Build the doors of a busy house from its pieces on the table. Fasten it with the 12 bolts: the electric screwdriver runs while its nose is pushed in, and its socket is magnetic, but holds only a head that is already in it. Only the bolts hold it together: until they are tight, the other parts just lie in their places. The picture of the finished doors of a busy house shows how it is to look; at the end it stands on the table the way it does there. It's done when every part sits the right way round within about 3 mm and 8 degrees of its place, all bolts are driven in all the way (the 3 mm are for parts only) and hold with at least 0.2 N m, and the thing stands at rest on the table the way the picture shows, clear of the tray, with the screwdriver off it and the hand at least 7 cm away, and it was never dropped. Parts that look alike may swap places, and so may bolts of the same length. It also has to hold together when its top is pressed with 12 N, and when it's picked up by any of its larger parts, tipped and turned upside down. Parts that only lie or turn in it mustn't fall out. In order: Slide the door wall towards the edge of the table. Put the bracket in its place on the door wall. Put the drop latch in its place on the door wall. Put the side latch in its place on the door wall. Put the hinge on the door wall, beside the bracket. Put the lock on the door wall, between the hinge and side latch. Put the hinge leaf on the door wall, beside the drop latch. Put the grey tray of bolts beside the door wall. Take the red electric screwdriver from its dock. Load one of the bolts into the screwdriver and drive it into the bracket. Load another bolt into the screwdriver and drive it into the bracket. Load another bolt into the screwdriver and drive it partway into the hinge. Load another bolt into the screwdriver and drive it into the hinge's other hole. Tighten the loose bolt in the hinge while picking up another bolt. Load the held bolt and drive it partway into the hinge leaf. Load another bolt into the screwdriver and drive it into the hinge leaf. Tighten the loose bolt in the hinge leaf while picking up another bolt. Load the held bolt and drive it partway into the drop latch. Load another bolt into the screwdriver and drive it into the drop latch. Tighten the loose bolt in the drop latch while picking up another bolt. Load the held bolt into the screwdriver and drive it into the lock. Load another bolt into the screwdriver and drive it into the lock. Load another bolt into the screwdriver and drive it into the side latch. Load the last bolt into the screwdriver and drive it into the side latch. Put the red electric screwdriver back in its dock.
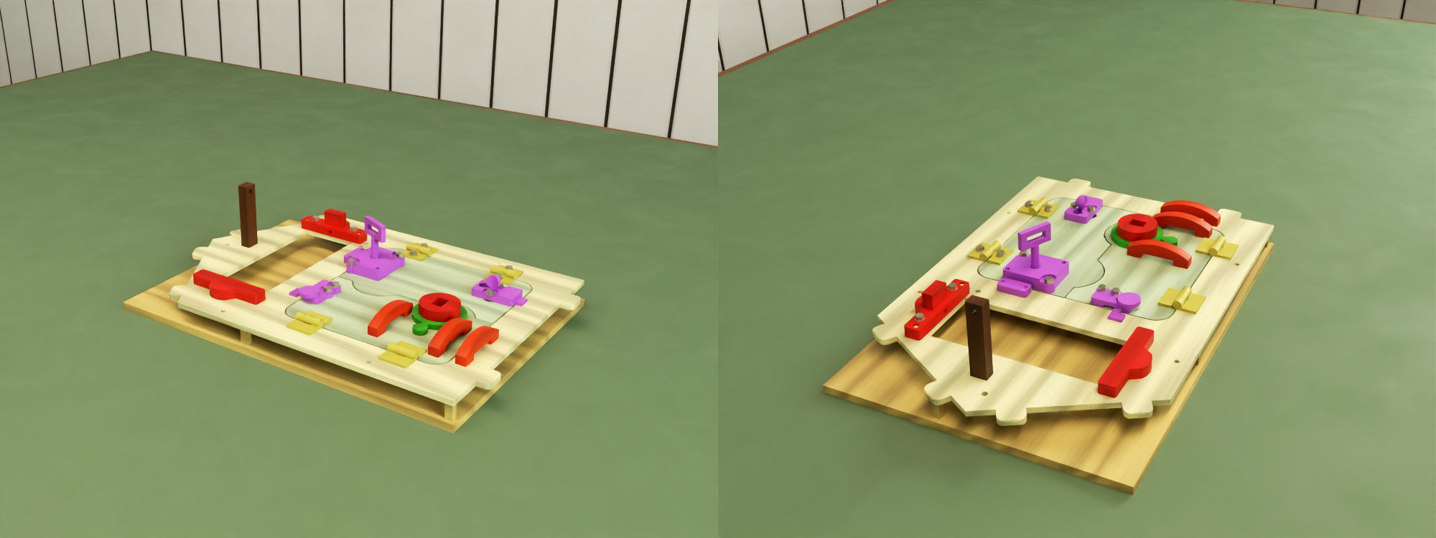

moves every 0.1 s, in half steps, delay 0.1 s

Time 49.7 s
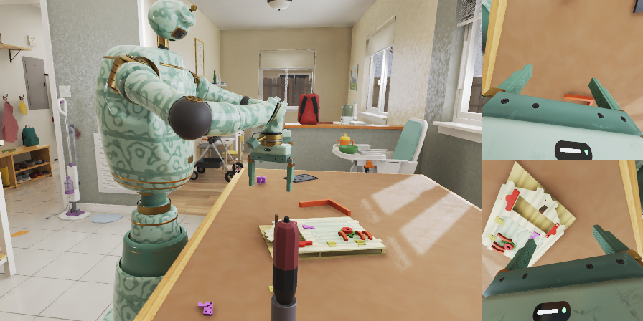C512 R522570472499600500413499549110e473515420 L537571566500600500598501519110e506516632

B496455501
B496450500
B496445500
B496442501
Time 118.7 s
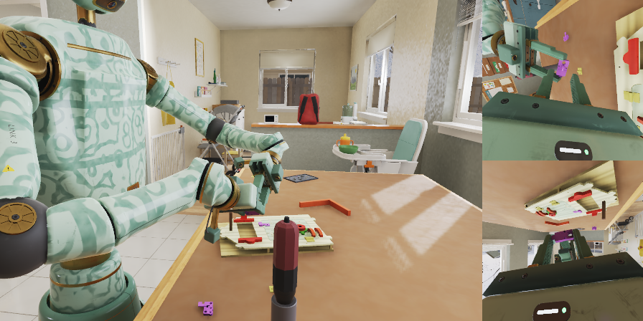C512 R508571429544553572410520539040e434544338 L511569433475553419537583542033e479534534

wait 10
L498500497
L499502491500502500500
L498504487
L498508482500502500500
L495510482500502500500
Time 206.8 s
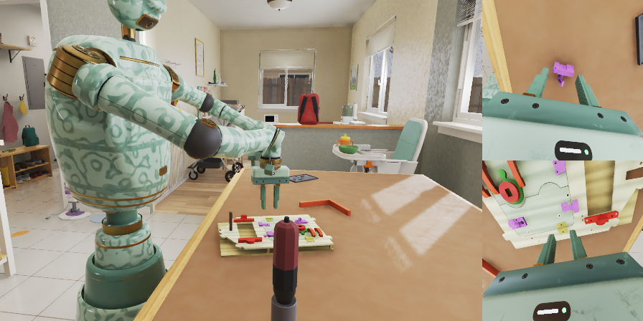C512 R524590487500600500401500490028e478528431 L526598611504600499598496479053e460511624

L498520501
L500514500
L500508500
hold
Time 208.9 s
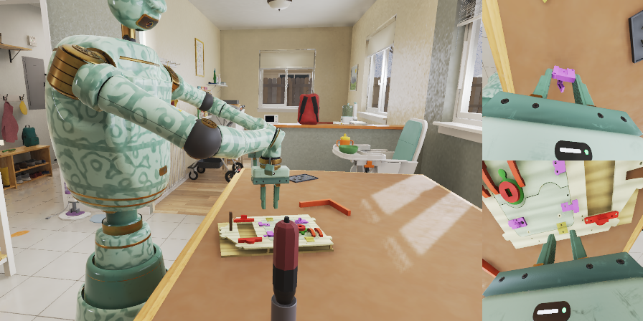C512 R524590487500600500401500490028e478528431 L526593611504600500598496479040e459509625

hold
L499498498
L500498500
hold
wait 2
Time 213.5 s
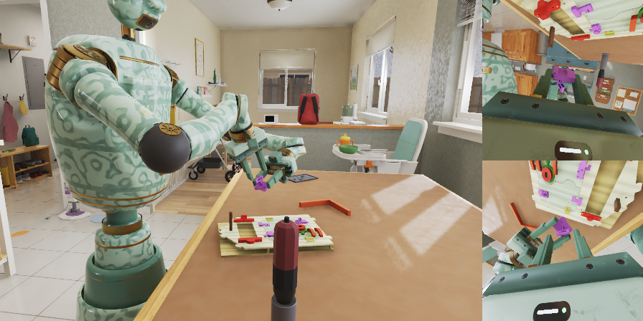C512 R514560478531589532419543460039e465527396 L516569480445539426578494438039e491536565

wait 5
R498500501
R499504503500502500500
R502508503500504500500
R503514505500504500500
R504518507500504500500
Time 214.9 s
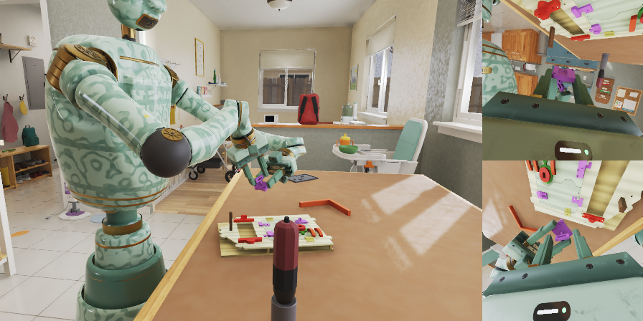C512 R515564479532589531418543462039e465530398 L516569480445539426578494438039e491536565

hold
R497498499499500498478
hold
R500500500500500500500
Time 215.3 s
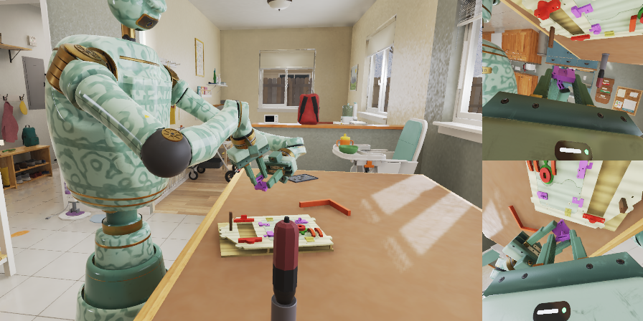C512 R516564479533589531418543462025e465530398 L516569480445539426578494438039e491536565

R500500500
hold
hold
R498498501500500500490
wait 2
R500500500
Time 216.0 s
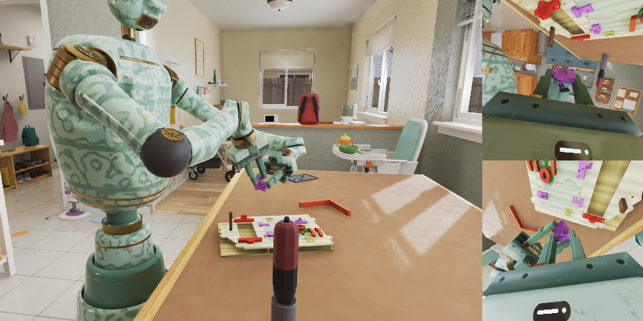C512 R516564479533589531418543462025e465530398 L517569480445539426578494438039e491536565

hold
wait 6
L497498499500500500514
L497498499500500500509
hold
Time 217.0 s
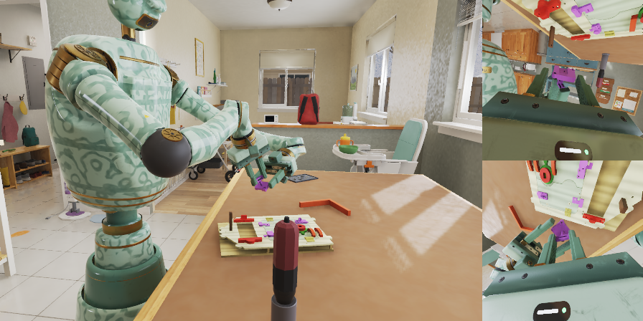C512 R516565479533589531418543462025e465530398 L516569480445539426578494438053e491536565

hold
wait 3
L502498503
L507496507
L514490517
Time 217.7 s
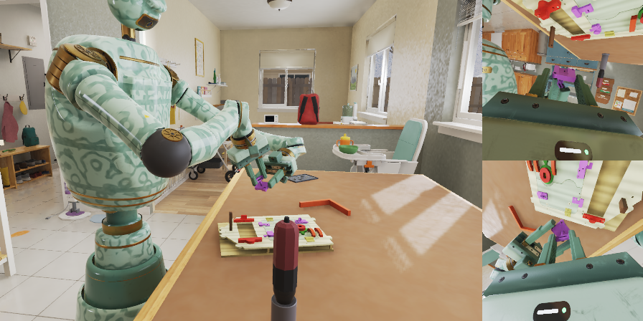C512 R516565479533589531418543462025e465530398 L517569480445539426578494438048e491536565

L523482530
L526480535
L523482530e504494507
L513488520
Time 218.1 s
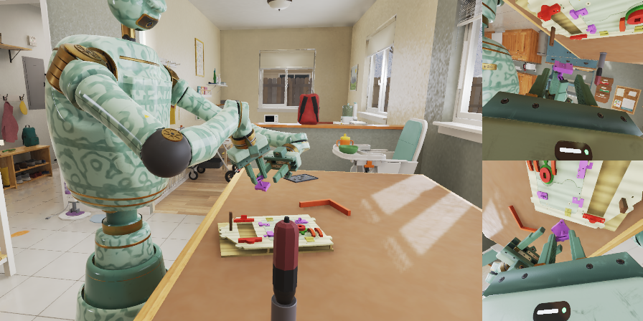C512 R516565479533589531418543462025e465530398 L521566486445539426578494438048e492534567

hold
L501498502
hold
hold
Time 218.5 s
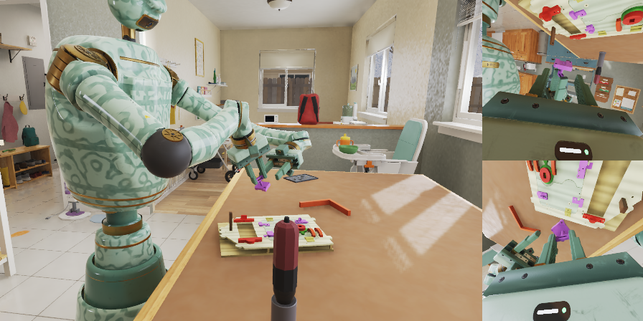C512 R516564479533589531418543462025e465530398 L523565488445539426578494438048e493534567

hold
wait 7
R502504499499506503500 L502496506
R505512497498516511500 L507492514
R511526495494532523500 L512490533502498499500
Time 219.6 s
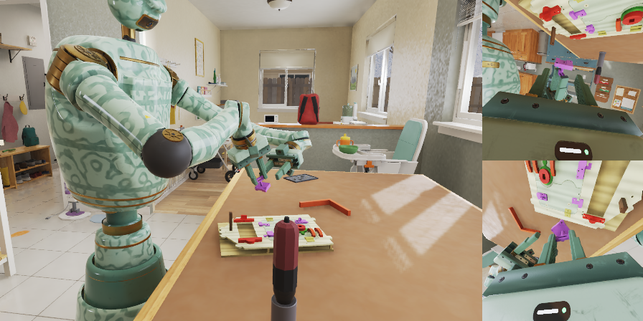C512 R516565479532590530416542465025e466530398 L523564489445539426578494438048e493534568

R514540493490550536500 L513492552502494499500
R519550489487566542500 L509498574504488499500
R521552488483572543500 L501506591509484499500
R519550489481568537500 L495510604512482497500
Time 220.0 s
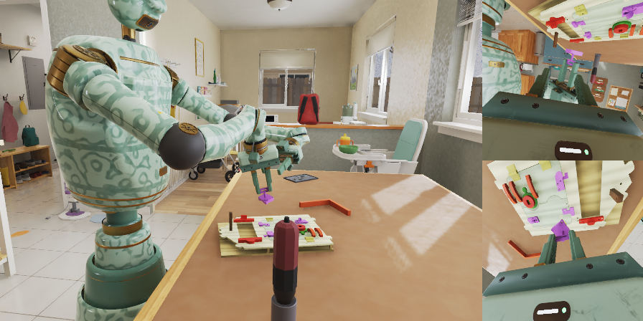C512 R520574477516598514401516498025e471528406 L526564501450542424582495443048e491533576

R514548493480556528500 L494512610514482496500
R508546497485538517500 L493512608515482497500
R502542499494518509500 L492512607517482496500
R499534498499506503500 L489512606518484495500
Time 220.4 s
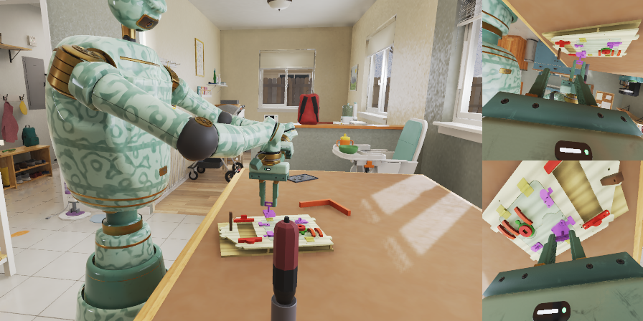C512 R523585476499600500405499532025e477526419 L525566523462551423589498454048e482531595

R499524498 L490512608518484495500
R500514500 L491514609521484496500
L494514610523484494497
L494516610526486495500
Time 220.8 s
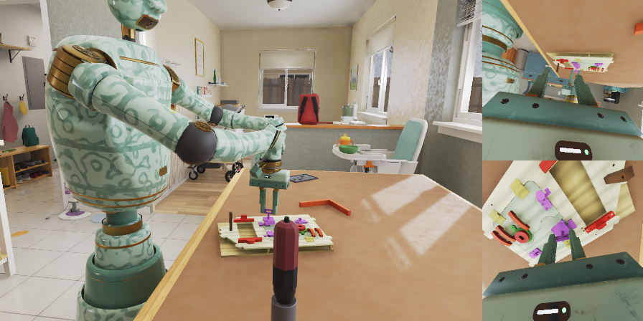C512 R523590475499600500406499533025e476529420 L523569546473563427594500466048e472526610

L497518610527488494500
L496518613527488494500
L495518614529488493500
L493518615530490494500
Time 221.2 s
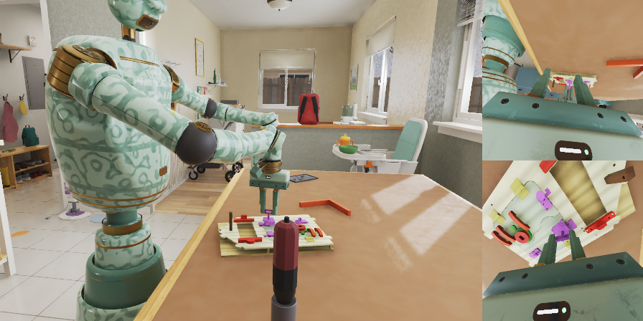C512 R523590475499600500406499533025e476529420 L523573569483577438597501475045e464518619

L494516613532490493500
L492516614532492493500
L490516615534494494500
L489516616534494494500
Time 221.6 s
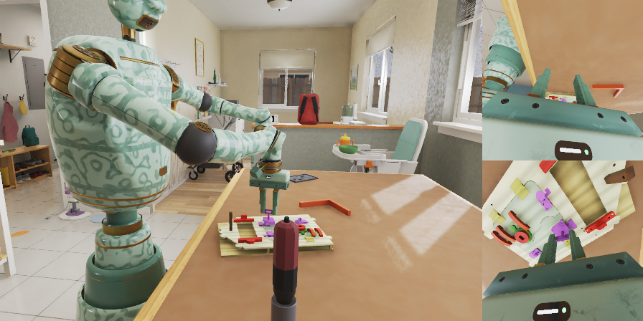C512 R523590475499600500406499533025e476529420 L521577593491589456598501482045e457510625

L489514616536496493500
L489514616536498493500
L490512615537498494500
L491514609534498494500
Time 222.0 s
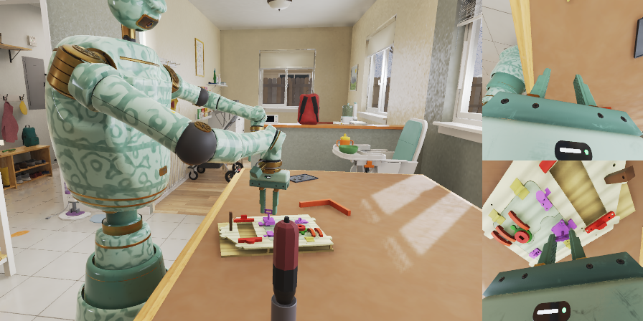C512 R523589475499600500406499533025e476529420 L519580617496598479599501484045e453504628

L493518601532500493500
R498500501 L492522578524502496500
L495522549513502498500
L497518524506500498500
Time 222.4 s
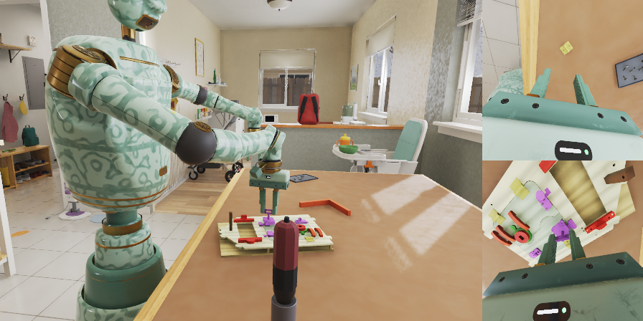C512 R523590476499600500406499533025e476529420 L518585637499600498599500484045e451503629

hold
hold
hold
hold
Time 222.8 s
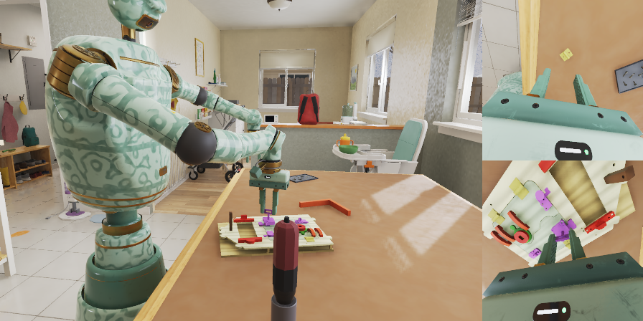C512 R523590475499600500406499533025e476529420 L518586638500600500599500484045e451503629

hold
hold
L500498500
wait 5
R499500498
R499504498
R499506498
R499508498
R499508498
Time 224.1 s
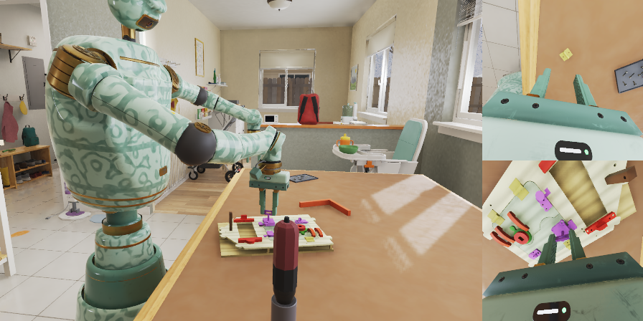C512 R523591475499600500406499533025e476529420 L518586638500600500599500484045e451503629

R499506498
R497504499
hold
R499506498
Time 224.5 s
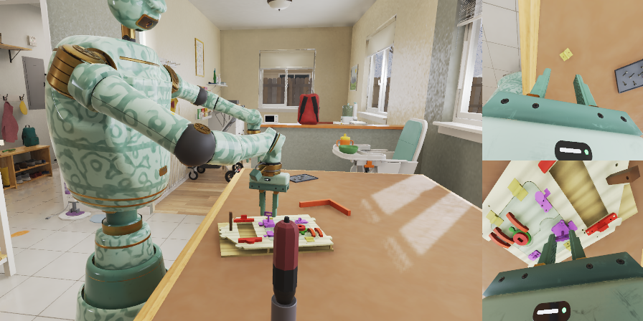C512 R523591475499600500406499533025e475530420 L518586638500600500599500484045e451503629

hold
hold
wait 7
R497504499
hold
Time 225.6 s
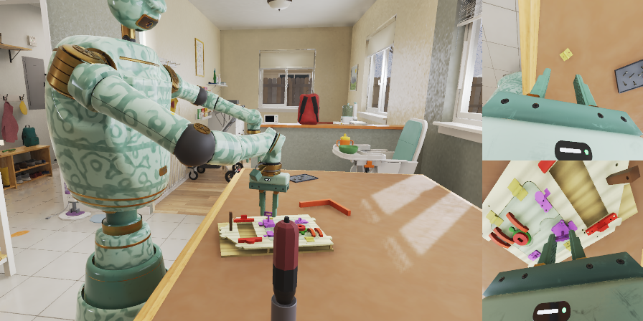C512 R523591475499600500406499533025e475530420 L518586638500600500599500484045e451504629

R496504501
hold
R496502501
hold
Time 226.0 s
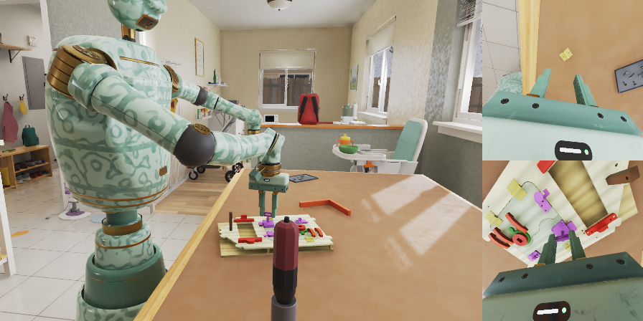C512 R522592475499600500406499533025e475530420 L518586638500600500599500484045e451504629

R496500501
R497502499
R496504498
hold
R498504497
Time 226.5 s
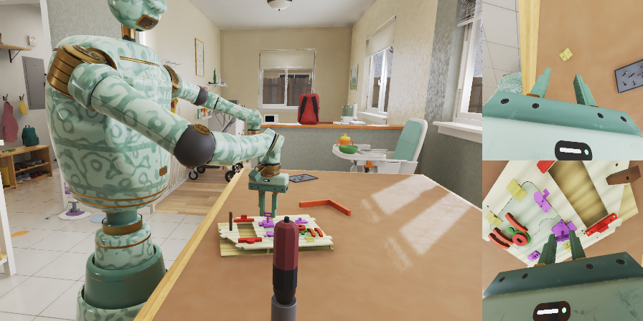C512 R522592475499600500406499533025e475530420 L518586638500600500599500484045e451503629

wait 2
R499504498
R500504500
hold
R500502500
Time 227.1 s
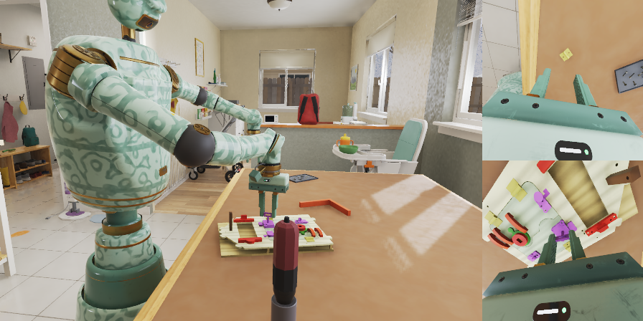C512 R522592475499600500406499533025e475530421 L518586638500600500599500484045e451503629

R500502500
hold
hold
R502502499
R501502497
hold
hold
R499504498
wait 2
R497502499
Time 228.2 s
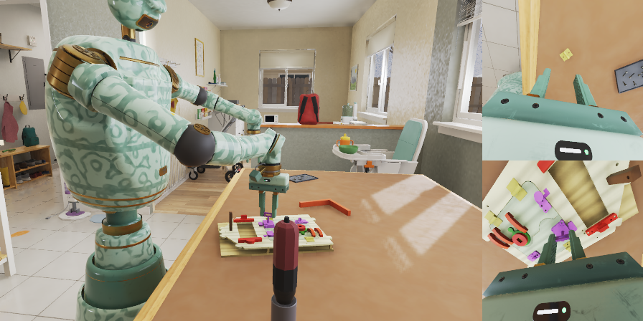C512 R522592475499600500406499533025e475530421 L518586638500600500599500484045e451503629

hold
hold
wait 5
R499502498500500500514
R499502498500500500507
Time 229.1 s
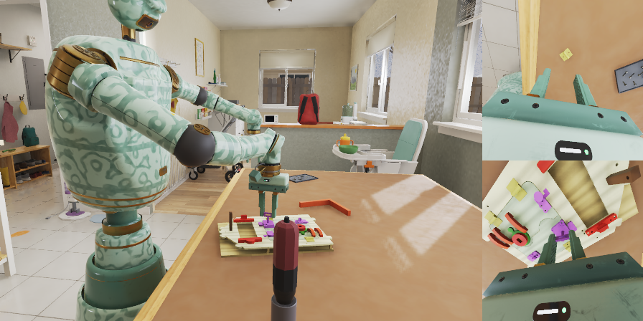C512 R522592475499600500406499533025e475530421 L518586638500600500599500484045e451503629

R499502498
R500498500
R500492500
R500480500
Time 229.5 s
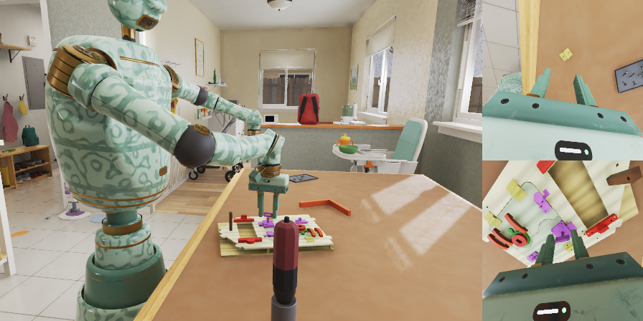C512 R522592475499600500406499533032e475530420 L518586638500600500599500484045e451503629

R500466500
R500458500
R498458501
R498470501
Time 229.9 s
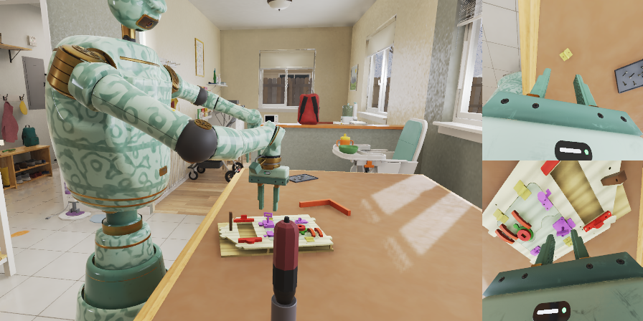C512 R522584475499600500406499533032e477526419 L518586638500600500599500484045e451503629

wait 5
R499498498
hold
hold
hold
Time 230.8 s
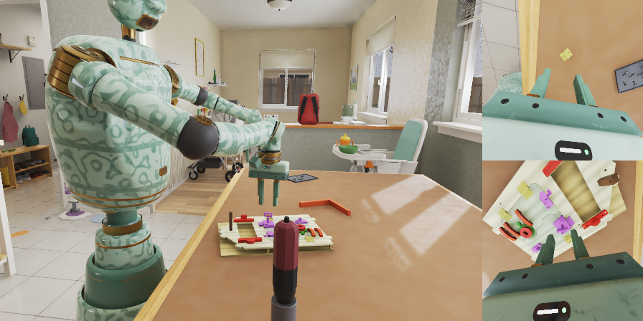C512 R522583475499600500406499533032e477525418 L518586638500600500599500484045e451503629

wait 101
L500500500500494500500
L499502503500482500500
L499506503500462500500
L501510504500438500500
L500512507500418500500
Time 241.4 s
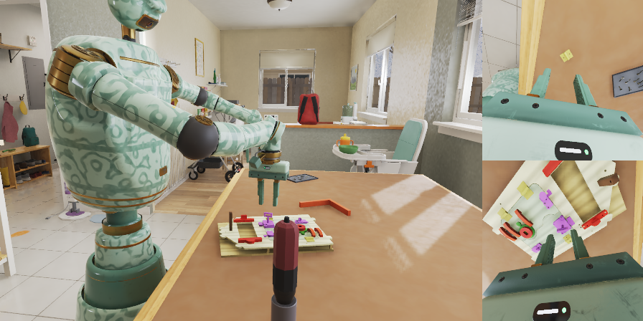C512 R522583475499600500406499533032e477525418 L518587638500600500600500504045e452505629

L500512507500406500500
L502514506500402500491
L502514506500400500500e511506495
Re498506504 L502514506500398500493
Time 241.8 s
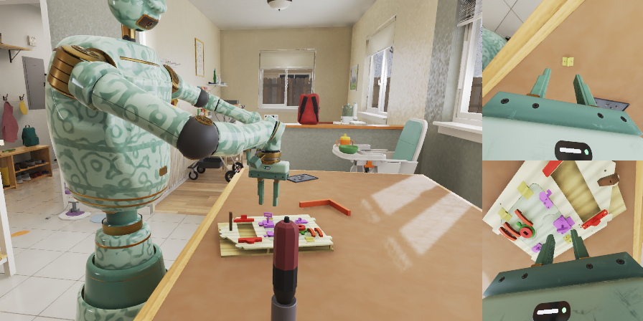C512 R522583475499600500406499533032e477525418 L519589640500600500581500558041e453506628

L503512505500398500500
L502514506501400502500
L503512508501400502500
L502514506500400500500
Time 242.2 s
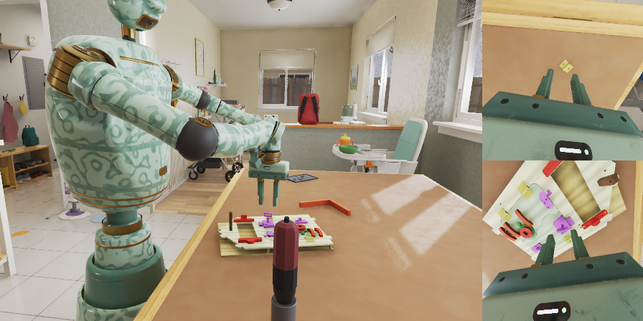C512 R522583475499600500406499533032e477526419 L519593642499600500513500599034e455509627

L502514506500400500500
L502516506500408500500
L502520506500424500500
L501522504500446500500
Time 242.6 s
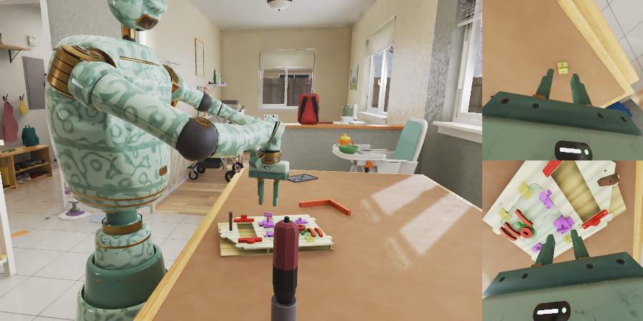C512 R522583475499600500406499533032e477526419 L520596643499600500454500589034e456511625

L499520503502470499500
L500516500
L499506498500498500500
hold
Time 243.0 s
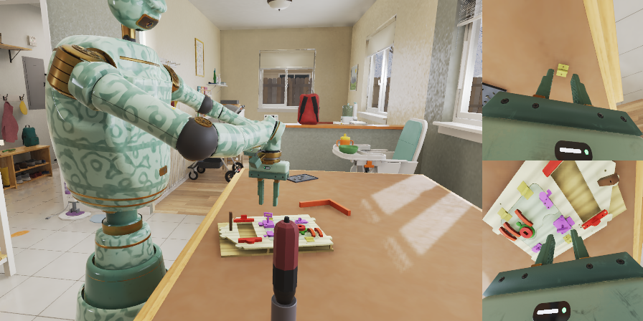C512 R522583475499600500406499533032e477526419 L520600644499600500432500574034e458514624

L500498500
hold
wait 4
L500502500
L500506500
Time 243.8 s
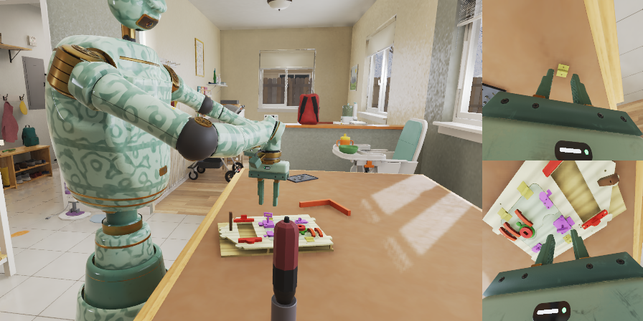C512 R522583475499600500406499533032e477526419 L520600644499600499432500574034e458514624

L500508500502500499500
L500510500
L500510500
L500510500
